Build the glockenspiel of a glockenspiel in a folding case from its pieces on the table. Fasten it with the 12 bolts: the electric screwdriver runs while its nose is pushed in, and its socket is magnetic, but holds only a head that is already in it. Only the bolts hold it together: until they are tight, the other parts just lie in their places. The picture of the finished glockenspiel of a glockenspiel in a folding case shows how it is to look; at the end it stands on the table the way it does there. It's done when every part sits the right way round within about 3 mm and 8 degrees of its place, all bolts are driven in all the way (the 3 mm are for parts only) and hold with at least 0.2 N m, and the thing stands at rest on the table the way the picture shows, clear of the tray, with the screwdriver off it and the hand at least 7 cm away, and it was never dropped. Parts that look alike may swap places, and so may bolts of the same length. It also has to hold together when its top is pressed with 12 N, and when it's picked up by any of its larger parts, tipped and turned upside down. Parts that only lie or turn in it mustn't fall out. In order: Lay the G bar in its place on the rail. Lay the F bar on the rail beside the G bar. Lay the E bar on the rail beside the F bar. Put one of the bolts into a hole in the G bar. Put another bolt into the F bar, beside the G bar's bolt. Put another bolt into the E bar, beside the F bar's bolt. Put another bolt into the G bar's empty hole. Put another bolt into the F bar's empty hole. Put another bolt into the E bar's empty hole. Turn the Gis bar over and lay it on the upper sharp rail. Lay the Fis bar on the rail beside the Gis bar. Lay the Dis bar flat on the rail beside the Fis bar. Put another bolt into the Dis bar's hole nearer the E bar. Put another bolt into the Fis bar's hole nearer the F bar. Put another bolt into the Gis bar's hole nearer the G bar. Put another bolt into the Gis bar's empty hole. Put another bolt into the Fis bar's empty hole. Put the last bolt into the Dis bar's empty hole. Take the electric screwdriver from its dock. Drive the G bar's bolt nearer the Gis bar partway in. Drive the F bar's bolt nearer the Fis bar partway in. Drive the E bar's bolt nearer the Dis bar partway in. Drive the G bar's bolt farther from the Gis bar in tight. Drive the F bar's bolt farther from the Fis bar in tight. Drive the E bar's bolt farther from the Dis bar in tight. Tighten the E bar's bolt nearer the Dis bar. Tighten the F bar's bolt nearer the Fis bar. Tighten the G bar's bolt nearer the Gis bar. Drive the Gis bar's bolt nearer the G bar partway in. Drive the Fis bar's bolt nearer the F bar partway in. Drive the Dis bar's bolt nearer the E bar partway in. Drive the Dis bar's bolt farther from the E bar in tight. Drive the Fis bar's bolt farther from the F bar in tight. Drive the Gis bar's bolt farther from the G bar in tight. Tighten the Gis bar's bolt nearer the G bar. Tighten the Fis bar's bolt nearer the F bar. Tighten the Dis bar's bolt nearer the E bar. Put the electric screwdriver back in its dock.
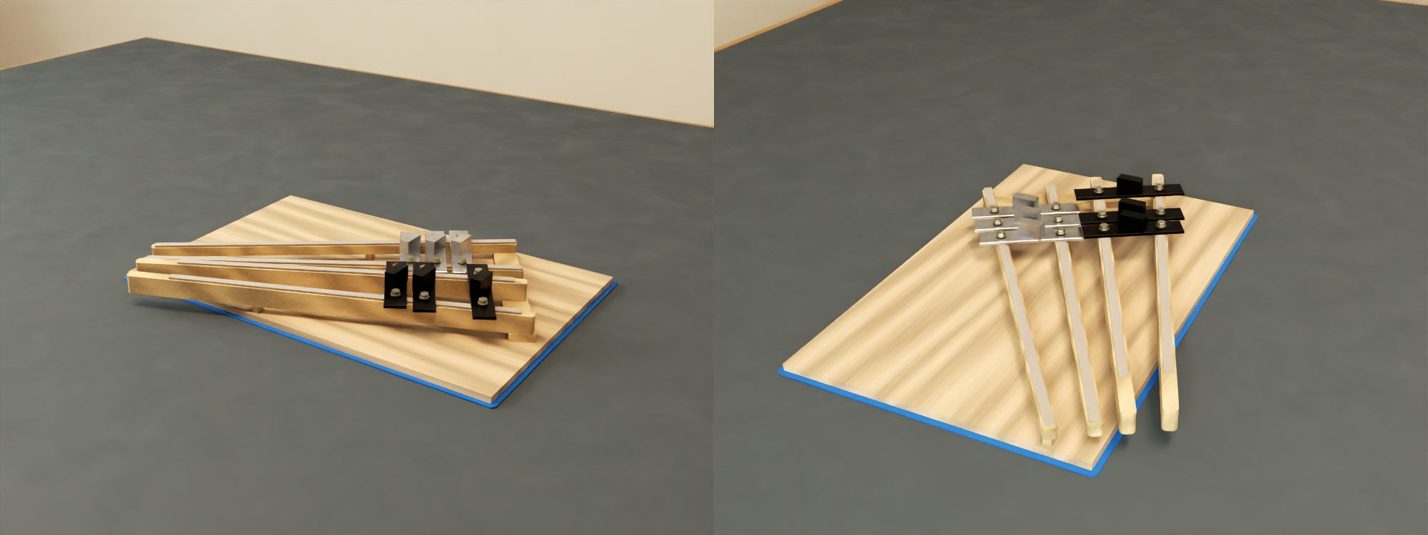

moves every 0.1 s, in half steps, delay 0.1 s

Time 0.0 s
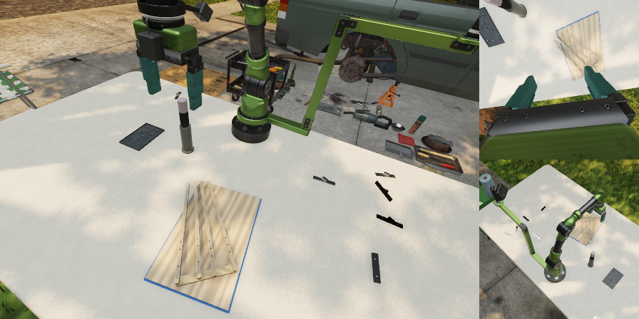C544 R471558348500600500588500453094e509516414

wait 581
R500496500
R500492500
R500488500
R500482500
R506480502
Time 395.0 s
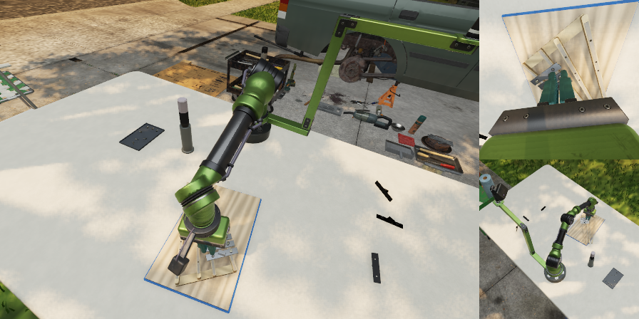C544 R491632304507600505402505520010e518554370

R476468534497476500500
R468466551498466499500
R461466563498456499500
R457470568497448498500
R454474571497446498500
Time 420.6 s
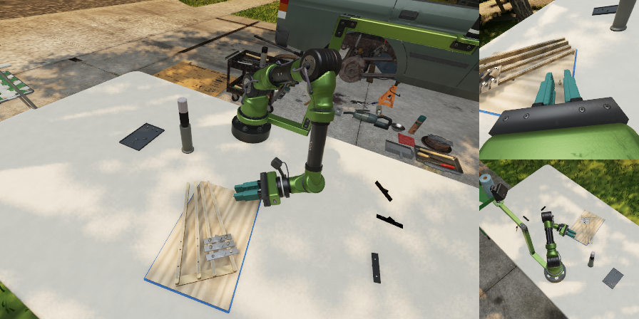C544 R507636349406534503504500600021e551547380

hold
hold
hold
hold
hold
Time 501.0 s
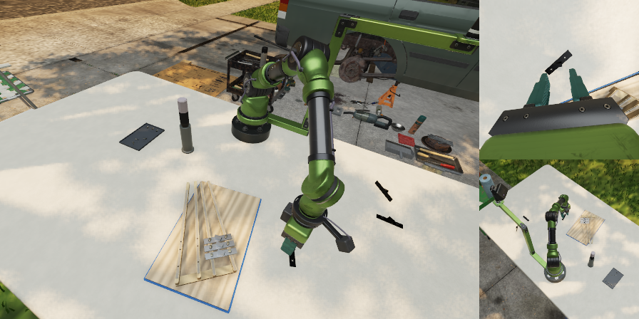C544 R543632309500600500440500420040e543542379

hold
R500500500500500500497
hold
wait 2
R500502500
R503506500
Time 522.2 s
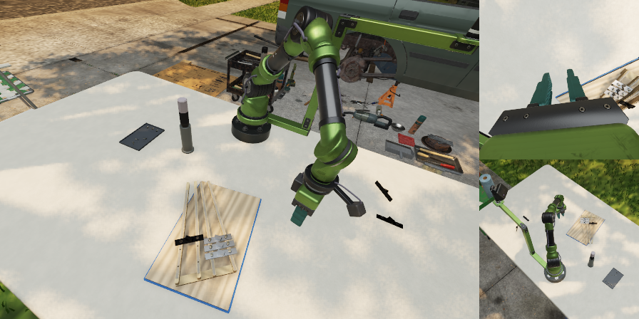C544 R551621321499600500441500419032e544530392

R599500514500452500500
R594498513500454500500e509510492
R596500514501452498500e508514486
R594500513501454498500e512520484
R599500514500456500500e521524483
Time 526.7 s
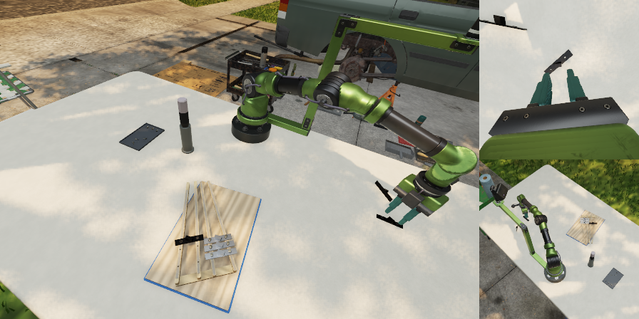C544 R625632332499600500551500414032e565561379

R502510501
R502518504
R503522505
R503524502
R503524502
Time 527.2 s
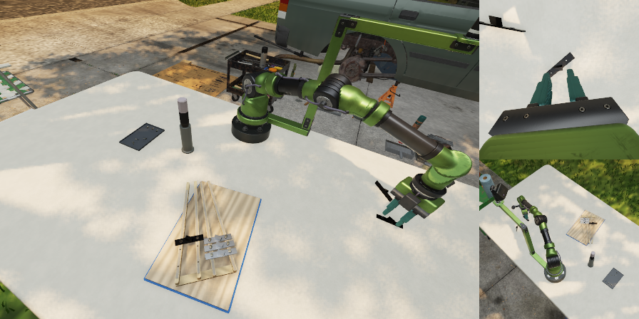C544 R626636332499600500551501414032e565563379

R502522501
R502520501
R500514500
hold
R498500499498500499468
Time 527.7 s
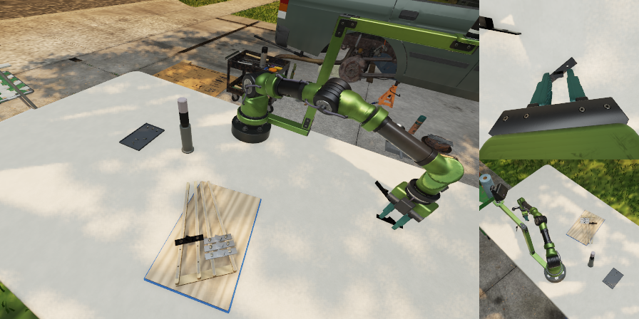C544 R626641333499600500551501414032e566565378

hold
hold
R502500501
hold
hold
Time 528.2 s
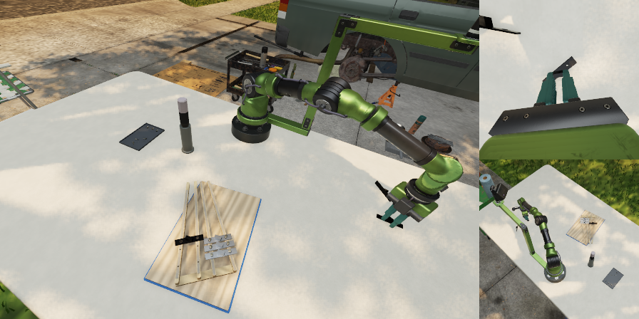C544 R626641333500600499551500414017e565564378

hold
hold
hold
hold
hold
Re524488521
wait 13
R500498500
R500494500
R500488500e495500496
R500482500
R496478499
R491472498
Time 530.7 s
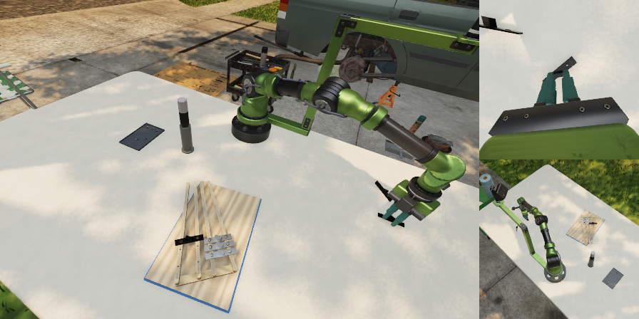C544 R626638333500600499551500414017e564564378

R477468494502496501500
R461464492502494501500
R442462490500494500500
R427460486500492500500
R417462483500490500500
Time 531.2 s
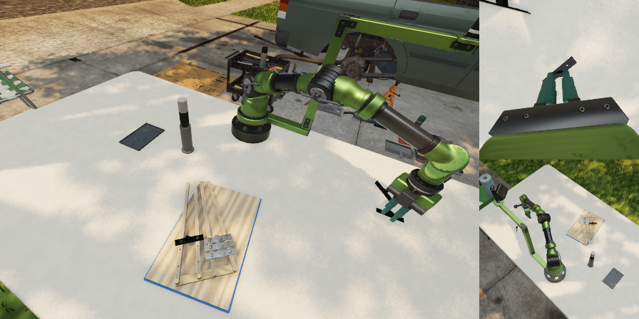C544 R617630331499600499554500416017e557555377

R412468482502488501500
R410476482502488501500
R410482482502488501500
R408488481500488500500
R405494482500486500500
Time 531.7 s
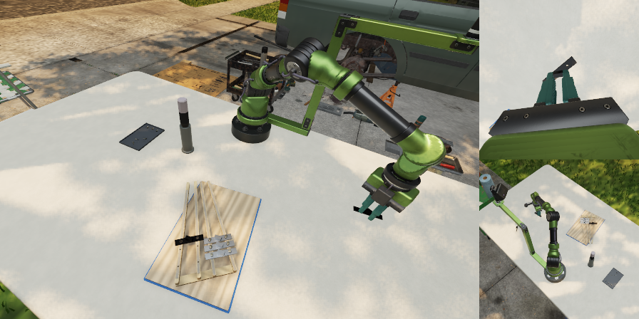C544 R594622326499600500563500422017e539543378

R405498482500486500500
R407498483502486501500e441488504
R407498483502486501500
R407500483500486500500
R405500482500486500500
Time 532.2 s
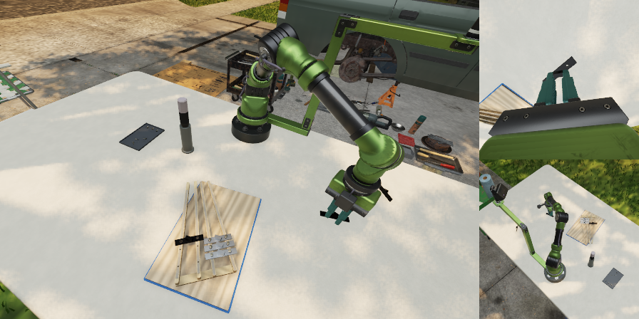C544 R568621321500600500573500431017e523538380

R405500482500486500500
R408500481500486500500
R408502481502486501500
R407502483502486501500
R405500482499486502500e455508505
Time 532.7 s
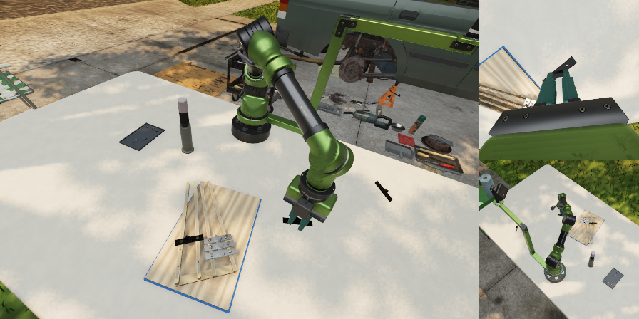C544 R542621316500600500581500442017e511537382

R404500480499486502500
R404500480500486500500
R404500480500486500500
R401500481500486500500
R401504481500486500500
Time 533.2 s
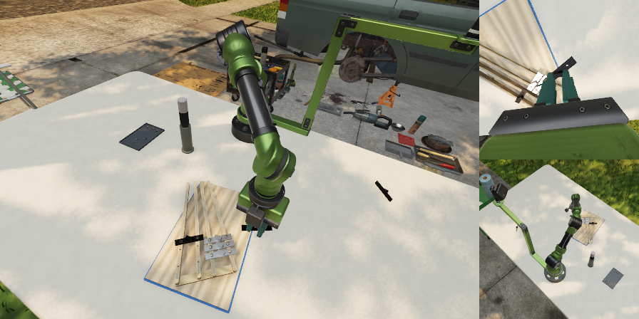C544 R516621311500600500589500454017e499540383

R404506480499486502500
R405512482499486502500
R408516481500488500500
R421522484500490500500
R433524488499492502500
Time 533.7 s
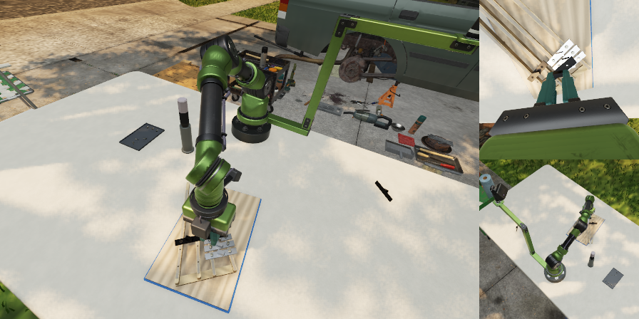C544 R489623306500600500594500465017e491548381

R451526492499494502500
R469526494500496500500
R485524496
R496520499
R500516500
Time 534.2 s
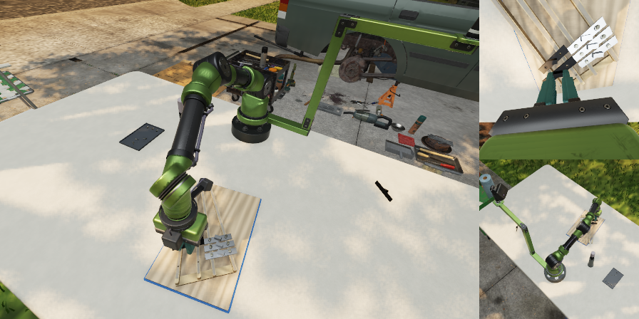C544 R478630304500600500595500470017e487555379

R500510500
R501504498e494506501
hold
hold
hold
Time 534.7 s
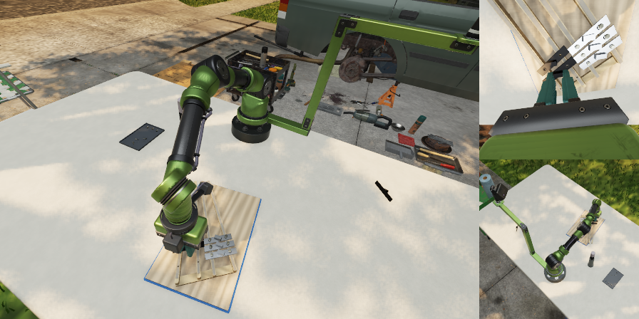C544 R478632303500600500595500470017e486557378

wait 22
R499502502
R500504503
R502506501
R500506500
R500508500
R500506500
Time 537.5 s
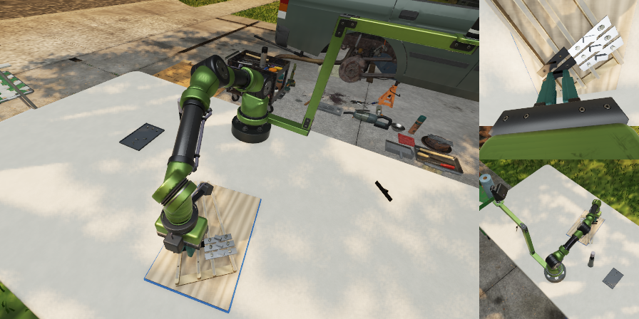C544 R478633304500600500595500470017e486557379

hold
hold
hold
hold
Re517490495
hold
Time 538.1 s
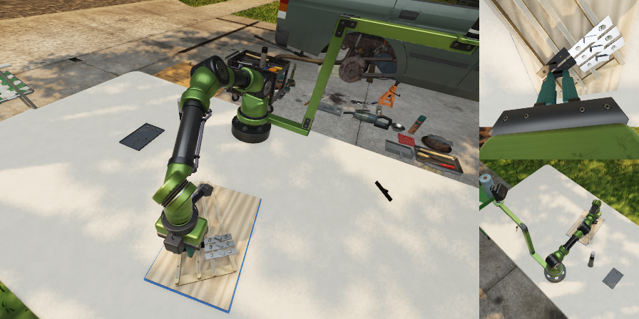C544 R478634304500600500595500470017e486557379

hold
hold
hold
hold
hold
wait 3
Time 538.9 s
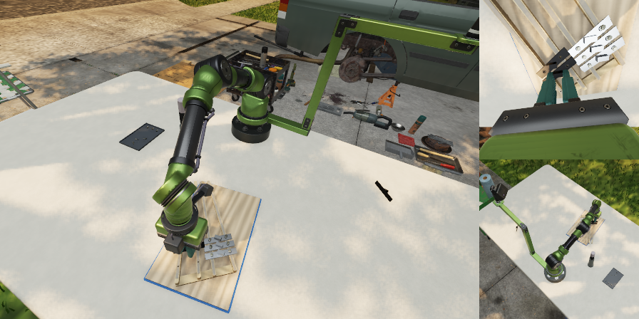C544 R478634304500600500595500470017e488556378

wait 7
R500502500500500500514
R500502500500500500509
hold
hold
hold
hold
hold
